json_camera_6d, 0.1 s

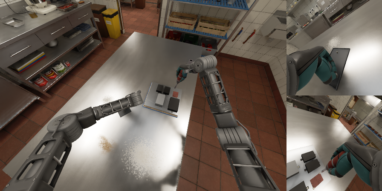R 263 -127 683, -1 56 83, -20 -81 55, 27, tips 16 24 124, 24 65 125, 7 67 125, -10 44 56. L -144 95 766, -1 52 85, 98 18 -9, 0, tips 18 -39 106, 19 -52 108, 7 -44 68, -10 -41 61. Base. Head 0 58. Camera 1477, 0 -52 -85
{"right": {"position": [0.263, -0.127, 0.683], "rotation": [-0.980, 0.158, -0.120, -0.198, -0.813, 0.547], "gripper": 0.027, "thumb": [0.016, 0.024, 0.124], "index": [0.024, 0.065, 0.125], "middle": [0.007, 0.067, 0.125], "ring": [-0.010, 0.044, 0.056]}, "left": {"position": [-0.144, 0.095, 0.766], "rotation": [0.204, -0.833, 0.514, 0.979, 0.182, -0.095], "gripper": 0.000, "thumb": [0.018, -0.039, 0.106], "index": [0.019, -0.052, 0.108], "middle": [0.007, -0.044, 0.068], "ring": [-0.010, -0.041, 0.061]}, "base": [0.000, 0.000, 0.000], "head": [0.001, 1.019]}

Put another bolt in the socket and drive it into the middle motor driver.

{"right": {"position": [0.263, -0.128, 0.682], "rotation": [-0.980, 0.158, -0.119, -0.197, -0.814, 0.547], "gripper": 0.012, "thumb": [0.018, 0.055, 0.113], "index": [0.022, 0.052, 0.120], "middle": [0.006, 0.052, 0.120], "ring": [-0.010, 0.044, 0.056]}, "left": {"position": [-0.144, 0.095, 0.766], "rotation": [0.205, -0.834, 0.513, 0.979, 0.182, -0.095], "gripper": 0.000, "thumb": [0.018, -0.042, 0.105], "index": [0.020, -0.049, 0.106], "middle": [0.007, -0.044, 0.068], "ring": [-0.010, -0.041, 0.060]}, "base": [0.000, 0.000, 0.000], "head": [0.001, 1.020]}
